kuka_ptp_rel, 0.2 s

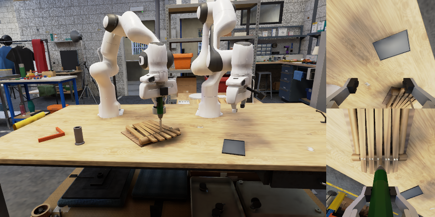R joints 77 22 -33 114 16 48 -5, 484 70 196, 1 0 -100, -64 76 0, 29. L joints -19 1 9 143 0 36 -135, 520 439 180, -1 0 -100, 82 -57 0, 80. Camera 1460 198 436, -96 -11 -26, -10 99 -4

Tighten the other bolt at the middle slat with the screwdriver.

R: PTP_REL {A1 -0.05, A2 0.12, A3 0.07, A4 -0.05, A5 0.07, A6 -0.06, A7 -0.03}
R: GRIP(0.0)
